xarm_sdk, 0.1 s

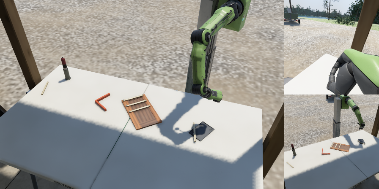R 198 -490 191, -16 45 -88, 85 51 11, 0, tips 18 39 106, 19 52 108, 7 44 68, -10 41 61. Base. Camera 522 -1667 1197, -46 60 -65, 80 60 -1
arm.set_servo_cartesian([197.9, -490.2, 190.7, 172.9, -27.9, 124.2])
arm.set_gripper_position(0)
arm.move_thumb(17.8, 39.2, 105.8)
arm.move_index(19.1, 51.9, 107.9)
arm.move_middle(6.8, 44.2, 67.9)
arm.move_ring(-9.9, 41.3, 61.0)
base.move(0.0, 0.0, 0.0)

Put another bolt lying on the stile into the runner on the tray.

arm.set_servo_cartesian([199.2, -489.3, 191.3, 172.9, -27.8, 124.1])
arm.move_thumb(17.8, 41.7, 104.4)
arm.move_index(19.2, 50.5, 107.2)
arm.move_middle(6.8, 44.3, 67.9)
arm.move_ring(-9.9, 41.3, 61.5)
base.move(0.0, 0.0, -1.9)
